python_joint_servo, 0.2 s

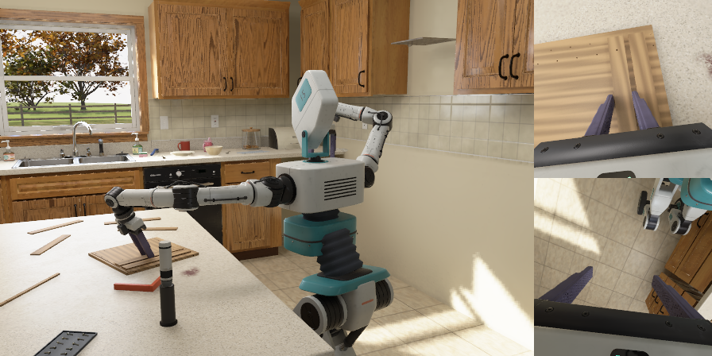R joints -13 135 36 91 -44 103 -154, 382 -334 312, 0 0 -100, 1 100 0, 128. L joints 114 83 -121 61 -60 93 -107, 381 576 26, 5 -42 -90, -99 -12 0, 40. Torso joints 207. Base. Camera -1280 1255 594, 79 -59 -16, -60 -80 -1
right.servo_j([-0.220, 2.363, 0.630, 1.586, -0.773, 1.790, -2.681])
right.gripper.move(0.128)
left.servo_j([1.987, 1.457, -2.107, 1.060, -1.051, 1.621, -1.873])
left.gripper.move(0.040)
torso.move(0.207)
base.move(0.000, 0.000, 0.000)

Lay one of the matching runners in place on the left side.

right.servo_j([-0.221, 2.365, 0.631, 1.584, -0.772, 1.791, -2.681])
left.servo_j([1.982, 1.454, -2.110, 1.052, -1.047, 1.617, -1.880])
